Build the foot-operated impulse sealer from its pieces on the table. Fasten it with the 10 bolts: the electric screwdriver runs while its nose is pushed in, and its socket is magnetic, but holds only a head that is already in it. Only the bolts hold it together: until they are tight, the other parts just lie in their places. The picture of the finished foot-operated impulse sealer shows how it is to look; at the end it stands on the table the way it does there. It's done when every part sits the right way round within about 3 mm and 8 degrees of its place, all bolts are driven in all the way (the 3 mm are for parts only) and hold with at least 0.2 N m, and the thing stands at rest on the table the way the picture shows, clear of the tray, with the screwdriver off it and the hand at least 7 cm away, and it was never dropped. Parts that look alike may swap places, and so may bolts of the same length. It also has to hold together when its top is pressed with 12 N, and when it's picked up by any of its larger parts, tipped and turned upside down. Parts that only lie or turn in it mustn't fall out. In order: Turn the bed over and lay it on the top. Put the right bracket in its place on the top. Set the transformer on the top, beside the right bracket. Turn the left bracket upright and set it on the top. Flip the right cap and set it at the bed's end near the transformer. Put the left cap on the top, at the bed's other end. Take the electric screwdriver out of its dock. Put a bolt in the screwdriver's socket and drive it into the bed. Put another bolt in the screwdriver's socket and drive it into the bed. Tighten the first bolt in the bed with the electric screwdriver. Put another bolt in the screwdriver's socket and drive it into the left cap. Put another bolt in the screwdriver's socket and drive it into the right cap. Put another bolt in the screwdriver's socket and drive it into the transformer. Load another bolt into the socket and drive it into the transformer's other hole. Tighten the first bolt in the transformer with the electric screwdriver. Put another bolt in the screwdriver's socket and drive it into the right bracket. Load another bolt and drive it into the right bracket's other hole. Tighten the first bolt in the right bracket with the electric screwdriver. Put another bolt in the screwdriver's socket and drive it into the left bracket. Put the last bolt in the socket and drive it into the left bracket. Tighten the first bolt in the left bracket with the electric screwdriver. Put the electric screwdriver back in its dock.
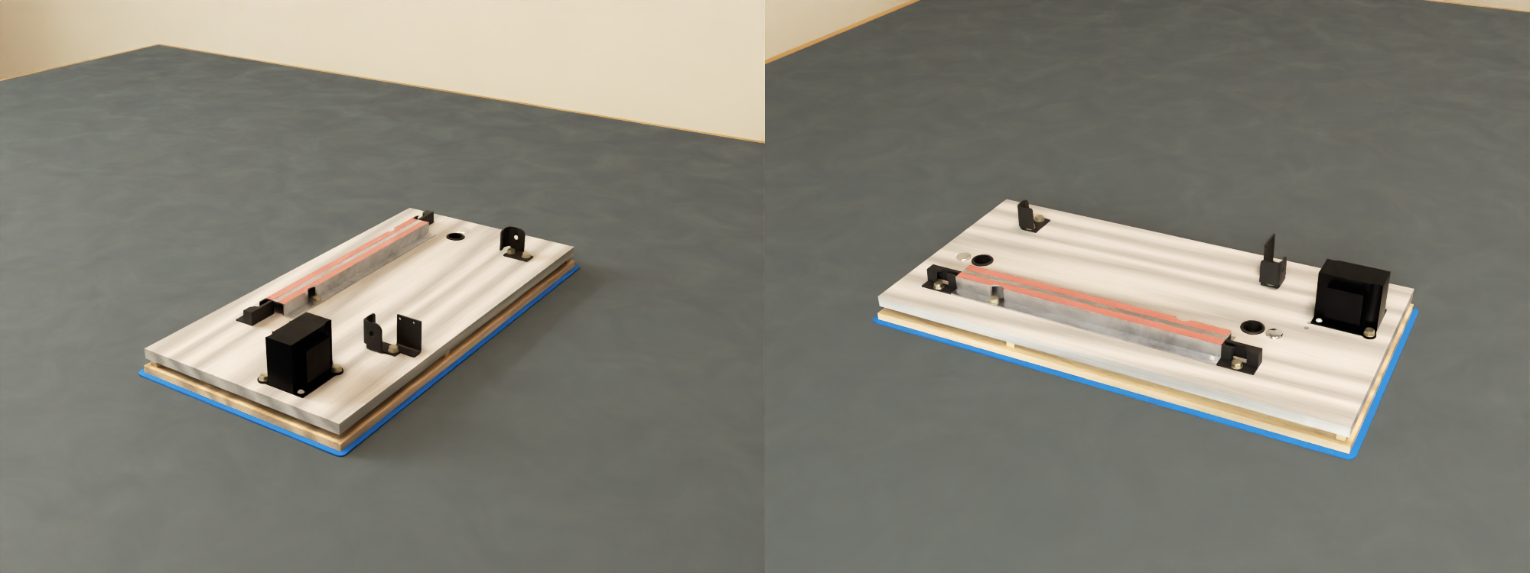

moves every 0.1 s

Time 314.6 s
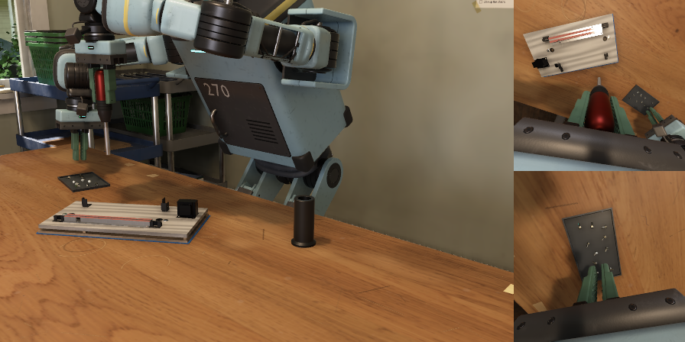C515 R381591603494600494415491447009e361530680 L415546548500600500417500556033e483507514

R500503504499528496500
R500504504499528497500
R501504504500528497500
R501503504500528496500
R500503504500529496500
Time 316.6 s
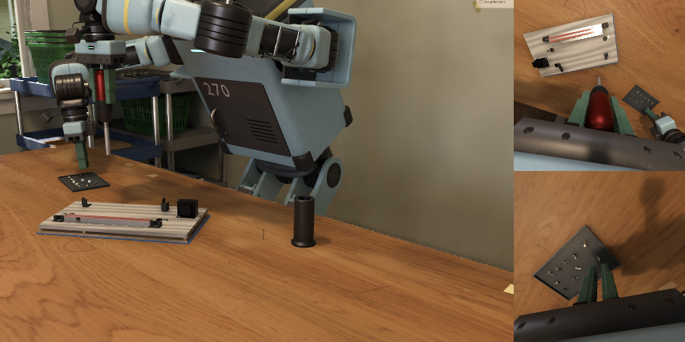C515 R381599611508600500492500600009e363534686 L415545548500600500417500556033e483506514

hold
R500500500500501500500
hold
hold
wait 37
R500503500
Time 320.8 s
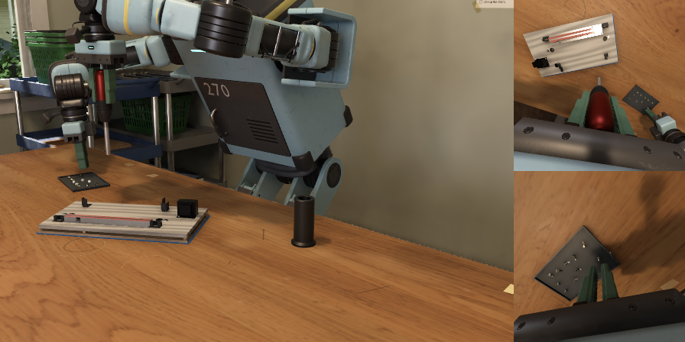C515 R381599611508600500493500600009e363535686 L415545548500600500417500556033e483506514

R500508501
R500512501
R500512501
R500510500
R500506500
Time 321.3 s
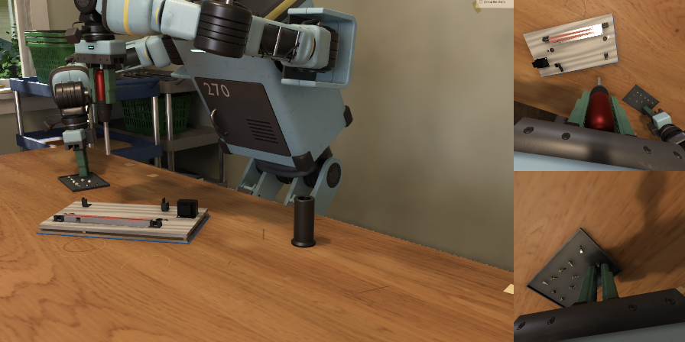C515 R381604611509600500493500600009e364537686 L415545548500600500417500556033e483506514

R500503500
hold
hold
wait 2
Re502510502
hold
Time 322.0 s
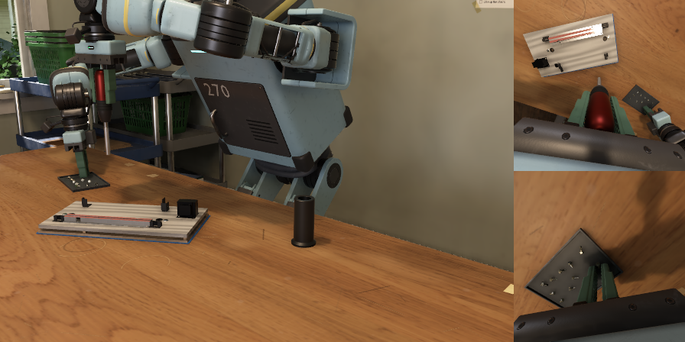C515 R380605611509600500494500600009e364538686 L416546548500600500417500556033e483507514

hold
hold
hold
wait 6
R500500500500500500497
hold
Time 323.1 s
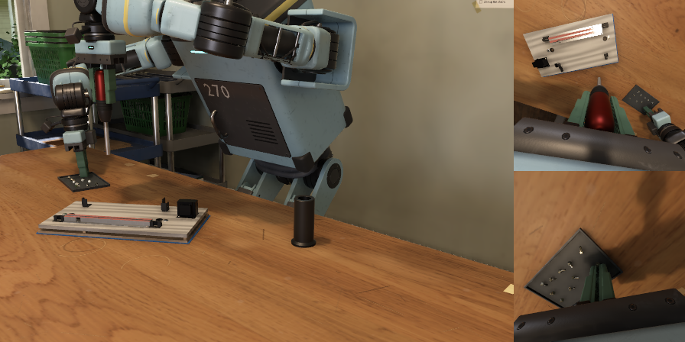C515 R380605611509600500493500600003e364539687 L415545548500600500417500556033e483507514

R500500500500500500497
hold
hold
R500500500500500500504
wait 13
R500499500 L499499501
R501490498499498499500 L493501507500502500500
